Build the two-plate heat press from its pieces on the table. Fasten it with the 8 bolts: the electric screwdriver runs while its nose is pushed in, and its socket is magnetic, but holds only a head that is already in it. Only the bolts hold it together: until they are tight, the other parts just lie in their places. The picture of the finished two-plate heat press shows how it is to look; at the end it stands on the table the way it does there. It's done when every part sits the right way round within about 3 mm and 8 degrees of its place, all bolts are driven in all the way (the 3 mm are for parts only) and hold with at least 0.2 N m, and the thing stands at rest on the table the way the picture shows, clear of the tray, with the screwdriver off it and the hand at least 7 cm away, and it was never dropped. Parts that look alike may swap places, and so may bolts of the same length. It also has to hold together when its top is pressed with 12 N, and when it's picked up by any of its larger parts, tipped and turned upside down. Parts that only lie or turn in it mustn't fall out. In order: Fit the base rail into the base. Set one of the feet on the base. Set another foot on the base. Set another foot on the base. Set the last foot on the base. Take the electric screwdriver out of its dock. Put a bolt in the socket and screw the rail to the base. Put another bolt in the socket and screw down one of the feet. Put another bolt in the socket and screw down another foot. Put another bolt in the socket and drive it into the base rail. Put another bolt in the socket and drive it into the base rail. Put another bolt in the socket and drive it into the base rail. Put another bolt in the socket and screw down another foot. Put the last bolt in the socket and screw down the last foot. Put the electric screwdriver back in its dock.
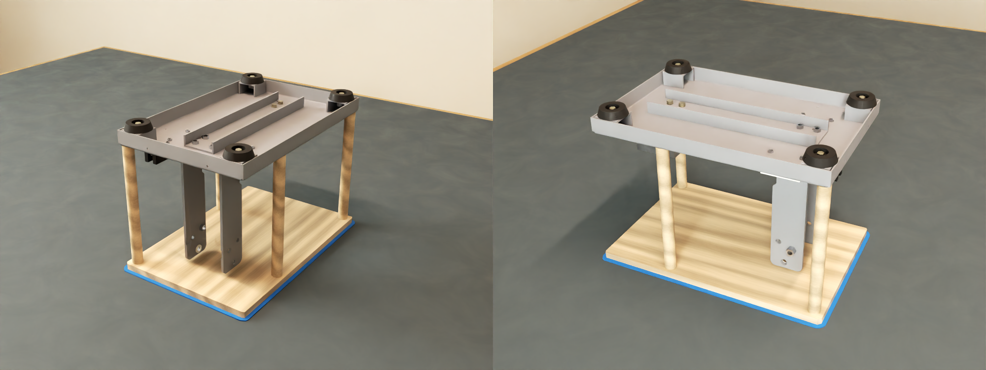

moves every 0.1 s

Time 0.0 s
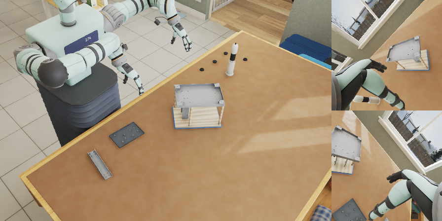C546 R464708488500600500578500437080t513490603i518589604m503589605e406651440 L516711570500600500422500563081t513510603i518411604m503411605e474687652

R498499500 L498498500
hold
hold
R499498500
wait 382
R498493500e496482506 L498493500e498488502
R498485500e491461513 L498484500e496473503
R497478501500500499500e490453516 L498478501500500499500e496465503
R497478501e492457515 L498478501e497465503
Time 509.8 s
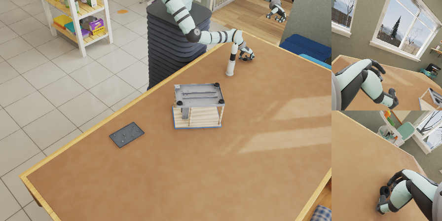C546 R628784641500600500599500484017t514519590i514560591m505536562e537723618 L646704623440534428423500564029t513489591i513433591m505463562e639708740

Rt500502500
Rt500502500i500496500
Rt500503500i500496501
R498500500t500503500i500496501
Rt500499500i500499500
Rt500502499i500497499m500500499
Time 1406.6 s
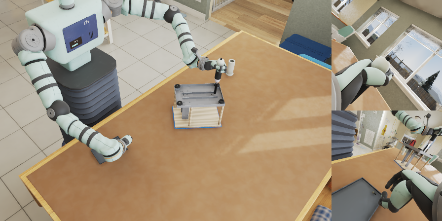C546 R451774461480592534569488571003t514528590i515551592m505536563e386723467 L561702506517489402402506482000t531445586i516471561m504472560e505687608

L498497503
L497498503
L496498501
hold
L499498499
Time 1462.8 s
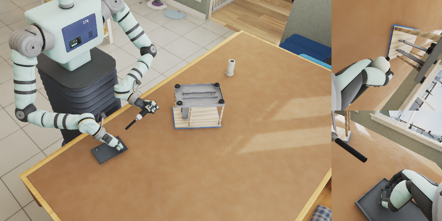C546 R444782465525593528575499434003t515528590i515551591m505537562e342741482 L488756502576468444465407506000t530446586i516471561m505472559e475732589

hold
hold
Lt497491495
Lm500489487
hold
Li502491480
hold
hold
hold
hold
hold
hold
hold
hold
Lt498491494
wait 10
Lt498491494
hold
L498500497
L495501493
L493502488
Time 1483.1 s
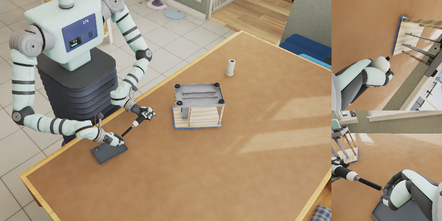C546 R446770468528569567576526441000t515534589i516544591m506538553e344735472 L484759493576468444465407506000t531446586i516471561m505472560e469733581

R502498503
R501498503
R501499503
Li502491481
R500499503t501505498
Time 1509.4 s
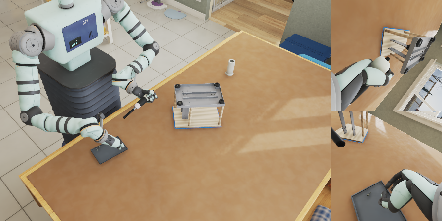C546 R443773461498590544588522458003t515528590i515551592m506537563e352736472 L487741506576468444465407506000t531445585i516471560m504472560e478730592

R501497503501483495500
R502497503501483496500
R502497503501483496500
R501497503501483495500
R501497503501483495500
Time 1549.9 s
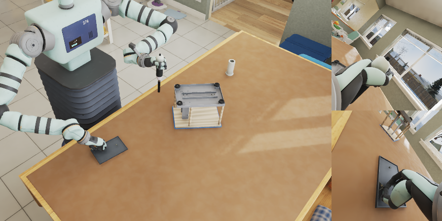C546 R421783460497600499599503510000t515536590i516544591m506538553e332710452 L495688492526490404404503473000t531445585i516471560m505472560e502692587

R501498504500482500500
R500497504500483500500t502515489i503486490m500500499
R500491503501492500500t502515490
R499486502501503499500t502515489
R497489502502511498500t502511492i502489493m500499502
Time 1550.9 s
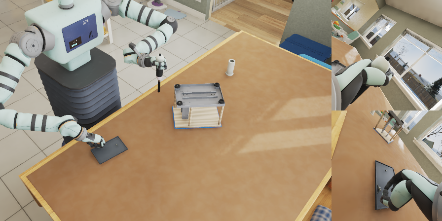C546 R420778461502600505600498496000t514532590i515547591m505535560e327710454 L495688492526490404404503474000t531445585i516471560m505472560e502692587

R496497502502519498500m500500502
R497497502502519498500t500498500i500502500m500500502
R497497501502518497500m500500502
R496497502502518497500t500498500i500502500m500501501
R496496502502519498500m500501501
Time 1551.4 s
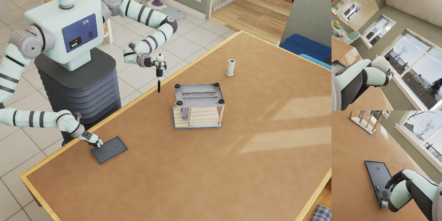C546 R418777462509599508592495461001t514529590i515550592m505536562e320719464 L495688492526490404404503474000t531445585i516471560m505472560e502692587

R497496502501519498500
R497497502501518498500
R496497502502518498500
R496496502502519498500
R497496502502519497500
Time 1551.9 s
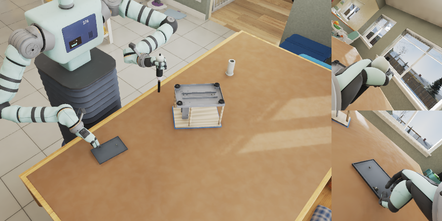C546 R417776462515599508575494434003t515528590i515551592m505537562e318730477 L495688492526490404404503474000t531445585i516471560m505472560e502692587

R497497503501518497500
R497497503501518498500
R497497502502518498500
R497497502502518498500e509514525
R497496503502519498500
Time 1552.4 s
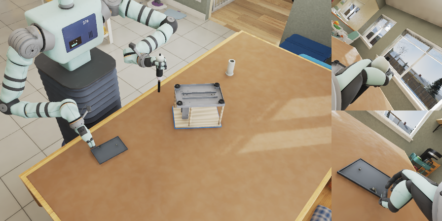C546 R415775462522597505544495410003t515528590i515551592m505537562e321739492 L495688492526490404404503474000t531445585i516471560m505472560e502691587

R497496503502518498500
R497497502501516498500
R497498501501513499500
R498498502501508499500
hold
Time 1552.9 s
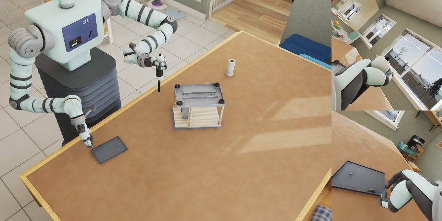C546 R414774463526596503519497402003t515528590i515551592m505537562e326744504 L495688492526490404404503474000t531445585i516471560m505472560e502691587

hold
R500499500 Lt497491495
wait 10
Li502491481
Lt498490493
hold
hold
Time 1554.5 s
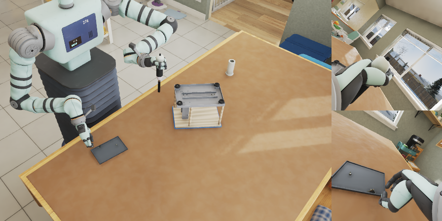C546 R414774463526596502518497402003t515528590i515551592m505537562e326745504 L495688492526490404404503474000t530446586i517471560m505472560e502691587

hold
hold
hold
hold
Lt498491494
hold
hold
hold
hold
hold
hold
hold
hold
hold
hold
hold
Li501491481
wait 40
Lm501489487
R500498501500499500500
R502498501500494500500e497497487
R504498500500489500500
R506498500501485500500
R507498500501483500500
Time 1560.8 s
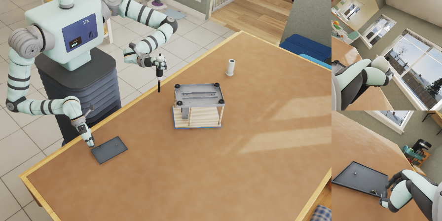C546 R416774463525597506533498406003t515528590i515551592m505537562e324742497 L495688492526490404404503474000t531446586i516471560m505472560e502692587

R507497500501482499500
R507497500502481499500
R508497500502481499500
R508497500501482500500e499482468 Lm500489487
R508497500501482500500
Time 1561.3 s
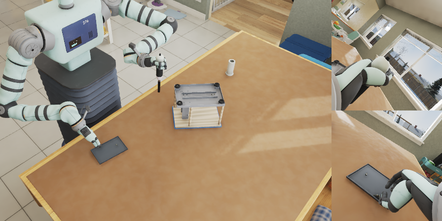C546 R420773463522596517563499422003t515528590i515551592m505537562e322734481 L495688492526490404404503474000t531446586i516471560m505472560e502692587

R508497500502481499500
R508497500502481499500 Li502491481
R509497500502482499500 Lt497491494
R509497500502482500500 Lm500489488
R509497501501481500500
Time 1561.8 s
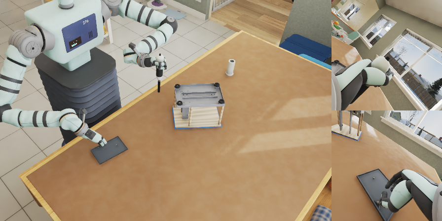C546 R425772463515596526586501449003t515528590i515551592m505537562e325724466 L495688492526490404404503473000t531446586i517471560m505472560e502692587

R509497501501481499500
R508497500502482499500
R508497501502482500500 Lm499489487
R508497501501481500500
R509497501501481500500
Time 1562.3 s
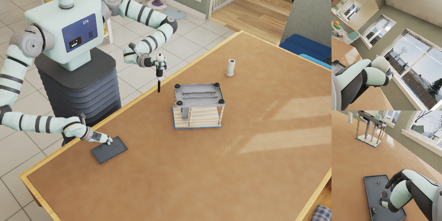C546 R429772463506595531598501478003t515528590i515551592m505537562e333716456 L495688492526490404404503473000t530445586i517471560m504472560e502692587

R509497501501482500500
R509497501502482499500 Lt498491494
R508497501502481499500
R508497501501481500500
R509498502501482500500 Li501491481m501489487
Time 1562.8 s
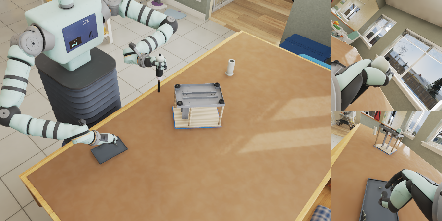C546 R434771463494594534599500517003t515528590i515551592m505537562e344714452 L495688492526490404404503473000t531445586i517471560m504472560e502692587

R509497502501482500500
R509497502501482500500
R509497502501482500500
R508497501501481500500
R508497501500481500500
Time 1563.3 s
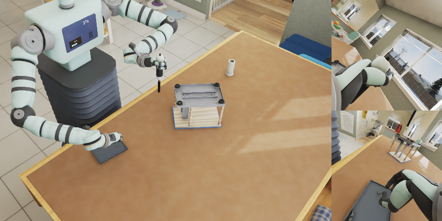C546 R439771463483593532587499550003t515528590i515551592m505537562e359715452 L495688492526490404404503473000t531445586i516471560m505472560e502691587

R509498502500482500500
R509497502501482500500
R508497501501482500500
R508499501501482500500
R508501502500483499500
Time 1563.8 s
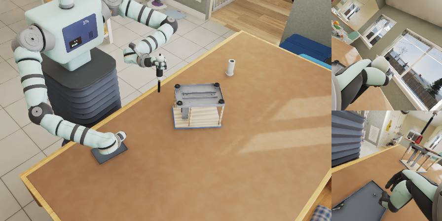C546 R443770463474593527567497574003t515528590i515551592m505537562e376713454 L495688492526490404404503473000t531445586i516471560m505472560e502691587

R505505502500489499500
R501508502
R499506502
R499501501499500500500
hold
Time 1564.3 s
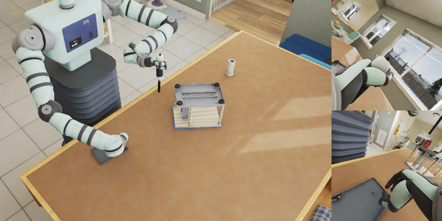C546 R445774463471593524556496583003t515528590i515551592m505537562e382713457 L495688492526490404404503474000t531445586i516471560m505472560e502691587

R499498501
hold
hold
hold
hold
hold
Lm500489488
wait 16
Lm499489487
hold
hold
Lm500489487
hold
Li502491481
hold
hold
Lm501489487
hold
hold
hold
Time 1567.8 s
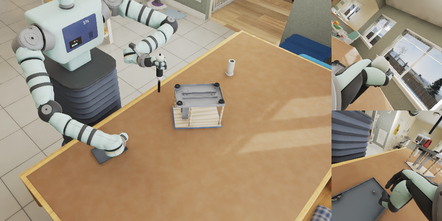C546 R445774463471593524556496583003t515528590i515551592m505537562e382713457 L495688492526490404404503474000t531445586i516471560m505472560e502691587

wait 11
Lm500489487
Li501491481
hold
hold
hold
hold
hold
hold
hold
hold
hold
Lt498491494
hold
hold
hold
Lm499489488
hold
hold
hold
hold
Lm501489487
hold
hold
hold
hold
hold
hold
R499499501
R497502503
R494507505
R492511507500499501500
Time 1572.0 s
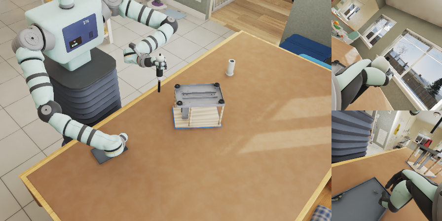C546 R444776464471593523556497583003t515528590i515551592m505537562e381715458 L495688492526490404404503474000t531445586i516471560m505472560e502691587

R491513508
R493512506
R496510504
R498508502
R499507501
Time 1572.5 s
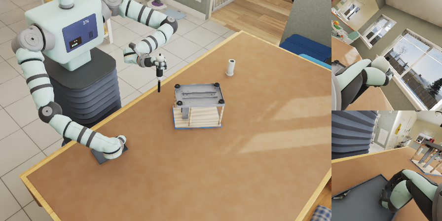C546 R441783466470593524556497583003t515528590i515551592m505537562e381718460 L495688492526490404404503474000t531445586i516471560m505472560e502691587

hold
R498503502
hold
Rt498500502
Ri499500501
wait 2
Rt497499502
Rt499499502
Rt499501500i500498499
Rt500504499i501496498m500500498 Li502491481
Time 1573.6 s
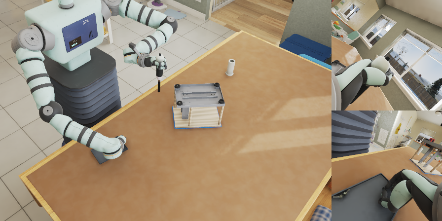C546 R442783466470593523556497583002t516528589i515550591m505537562e381718460 L495688492526490404404503474000t531445586i516471560m505472560e502692587

Rt500505498i501494497m500500497
Ri501496498
Rt499503500m500500497
Rt499502501i500499501m500500497
Ri500499501
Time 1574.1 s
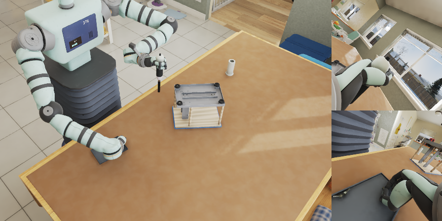C546 R441784466470593523556497583000t516533587i516545589m505537557e381718460 L495688492526490404404503474000t531445586i517471560m505472560e502692587

Rt499502501i500498501m500500497
R499501501t499503500i500497500
Rm500500498
Rm500500498
Rt499504499
Rm500501498
Ri500497499
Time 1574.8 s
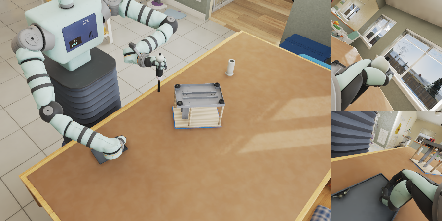C546 R442783466470593523556497583000t516533588i516545590m506537554e382718460 L495688492526490404404503474000t531445586i517471560m505472560e502692587

Lm499489488
Li501491481
hold
hold
R498500501500502500500 L499503501499500501500t497491494
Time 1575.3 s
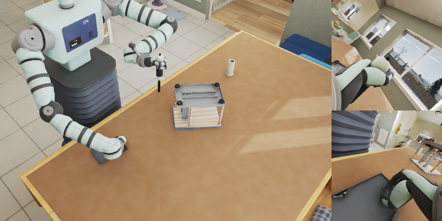C546 R442783466471593523556497583000t516533588i516545590m506538553e382718460 L495688492526489404404503474000t531445586i516471560m504472560e502692587

R498497501499505501500 L499509501496501504500m501489487e498506500
R498496501499510501500 L498516501493501509500
R499497501499515501500t500504498i501496498 L496524503490501512500
R499498501499518501500 L495528504489500513500
R498498501499519500500t501505498 L496528503489500514500e491521501
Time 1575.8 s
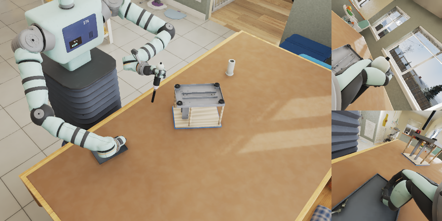C546 R442783466474593527572500569000t515533589i516545590m506538553e373719458 L494699493528480406405483476000t530445585i516471560m505472560e499701587

R498498501500519499500 L496528502488501514500
R498498500501518499500 L496528502488501514500
R498499501500518500500 L497528502489501515500
R499499501500519500500 L497527502489501515500e491516501
R499498501500519500500i501495498 L497527503489501514500
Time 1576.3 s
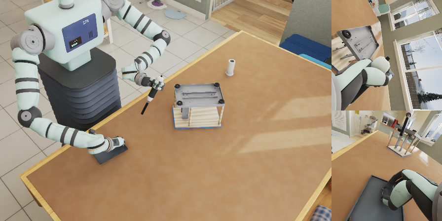C546 R441783467485593535592500540000t515534589i516545590m506538553e360721457 L493715494533466412413453485000t530445585i516471560m505472560e493712589

R499498501500518500500 L496528503489501514500
R498499501500518499500 L497528502488501514500e490514501
R498499501500518499500 L497528502488501514500
R499498501500518500500 L496527502489501515500
R499498502500519500500t501506497 L497528502489501515500
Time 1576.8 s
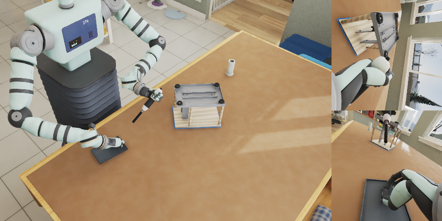C546 R442782466499593538600500502000t515534590i517544591m506538553e350722457 L491732494543456421430428502000t530445585i516471560m505472560e487721590

R499499502500519500500 L497528502489501514500e490511500
R499499501500518499500 L496527502489501514500
R499499501500518499500i500495497 L495527502489501515500
R499498502500518500500 L495527503488501515500
R499498503500519500500 L496523503490501513500e493508500
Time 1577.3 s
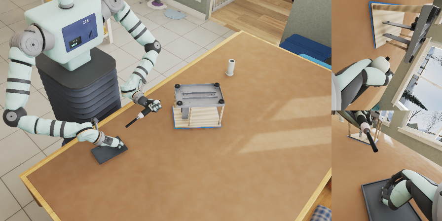C546 R442782467513593536595500468000t516534590i517544591m506538553e343724460 L490748495554452431451415521000t530445585i516471560m505472560e481728591

R499499502500519500500 L498517502493500510500t498491494
R499499501499519500500 L499509501496500506500
R500499501499518500500
R499500501499515500500
R499501502500511500500 L500498501500500501500
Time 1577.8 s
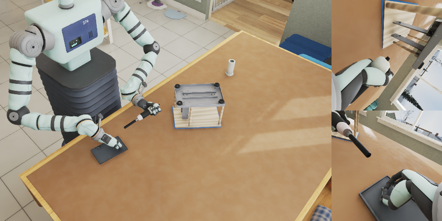C546 R442783467523593530580499440000t516534590i517544591m506538553e339734472 L489752496557452434457413526000t530445585i516471560m505472560e479729591

R499501501500506500500t501503499i500498499 Li502491481
R500500501t500499500i500501500
L500498501500500501500
Rt500498500i500502500
Rt500497500i500503500 Lt498491494
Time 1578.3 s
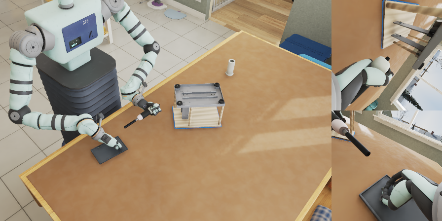C546 R442783467524593529578500437000t516534589i517545591m506538553e339736474 L490752496558452434458413526000t530445585i517471560m505472560e479729591

Rt500495500i500504500 L499498501
Rt500495501i500504501
Rt500495501i500504501
Rt499496501
hold
Ri499502500
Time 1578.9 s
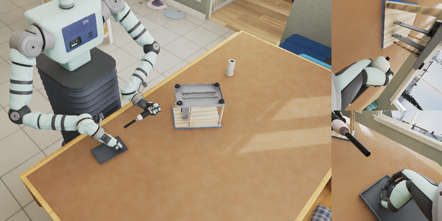C546 R442783467524593529578499437003t516528589i517550591m506538553e339736474 L489752496558452434458413526000t531445585i517471560m505472560e479729591

Rt499498501
Ri499501500
Rt499499501
R499498501i499501501m500499510
R499496501t499502500i499499500m500499509
R499495501t500505499i500496499m500500505 Lm499489487
R499494502t500507498i501495498m500500498
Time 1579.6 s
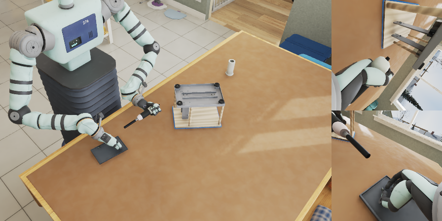C546 R442782467524593529578500437002t515529590i515550591m506536561e339736474 L489752496558452434458413526000t531445585i517471560m505472560e479729591

Rt500499501i500501501m500500502
R499497501m500500502
Rm500500502
Rm500500501 Lm500489488
hold
Lm501489488
Li501491481
hold
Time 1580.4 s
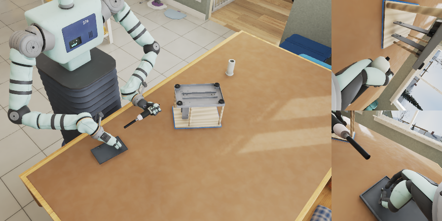C546 R441781467524593529578500437003t515528591i515551592m506536562e338736474 L489752496558452434458413526000t531445585i517471560m505472559e479729591

hold
hold
hold
hold
hold
hold
hold
hold
hold
hold
Lm500489487
hold
hold
hold
hold
hold
hold
hold
hold
hold
hold
hold
hold
hold
hold
hold
hold
hold
hold
Li502491481
hold
hold
hold
Lt499491494
hold
hold
hold
hold
hold
hold
hold
Lt497491495
Li501491481
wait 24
Lt497490494
hold
hold
hold
hold
hold
hold
hold
hold
hold
Lt498490493m499489488
hold
hold
Lm500489488
hold
hold
hold
hold
Lm501489488
hold
hold
hold
hold
hold
Lm500489487
hold
hold
hold
hold
hold
hold
hold
hold
hold
Li502492481
hold
hold
hold
hold
hold
hold
L499498500
L498500496
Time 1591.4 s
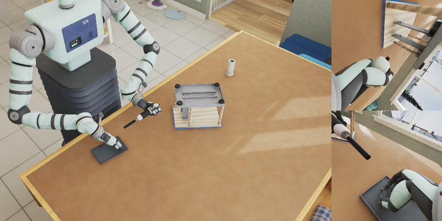C546 R441781467524593529578500437003t515528591i515551592m506536562e338736474 L489752495558452434458413526000t531446586i517471560m505472560e479729591

L496502492
L493505487
L491506485
L493504488
L495502492
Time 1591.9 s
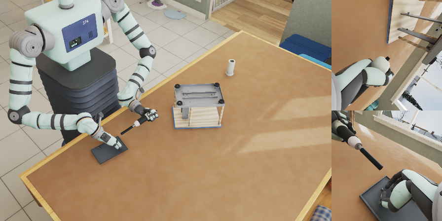C546 R441781467524593529578500437003t515528591i515551592m506536562e338736474 L486756489558452434457413526000t531446586i517471560m505472560e474731585

L498500497
hold
hold
hold
Li501491481
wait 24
Lt498491494
hold
Lm499489487
hold
hold
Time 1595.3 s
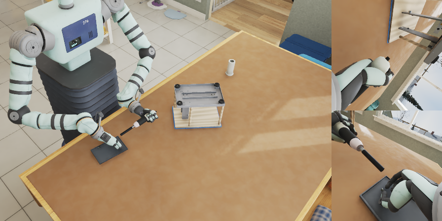C546 R441781467524593529578500437003t515528591i515551592m506536562e338736474 L486756488558452434458413526000t531446586i516471560m504472559e473731584

Lm500489487
hold
hold
hold
hold
Lm501489487
hold
hold
hold
hold
hold
hold
hold
hold
hold
hold
hold
hold
hold
Lm500489487
hold
Li502491481
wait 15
Lm499489488
hold
Li501491481
Lt497491494
hold
Lm500489488
hold
Lm501489487
hold
hold
hold
hold
hold
hold
hold
hold
hold
hold
Lt498491494
hold
hold
hold
hold
hold
hold
Li502492481
hold
hold
Lt498491494
hold
hold
hold
Lt498491494
hold
hold
hold
hold
hold
hold
hold
hold
hold
hold
hold
hold
hold
Li501491481
hold
hold
hold
hold
R500499501
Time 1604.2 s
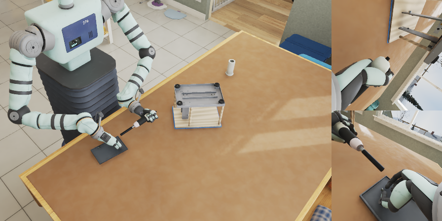C546 R441781467524593529578500437003t515528591i515551592m506536562e338736474 L486756488558452434458413526000t531445586i516471560m505472559e473731584

R500501501
R501503501
R501504502499501500500
R500504502
R500504502
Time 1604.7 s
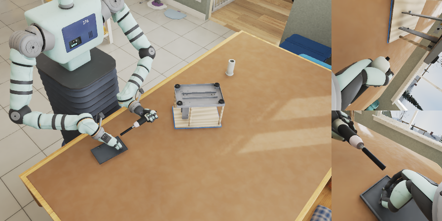C546 R442783467525593528577499436002t515528590i515551592m506536562e339736475 L486756488558452434458413526000t531445586i516471560m505472559e473731584

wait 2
Ri499500501
Rt499499502
hold
Lm499489487
hold
Rt499500502i500499501
Rt500501500i500498499
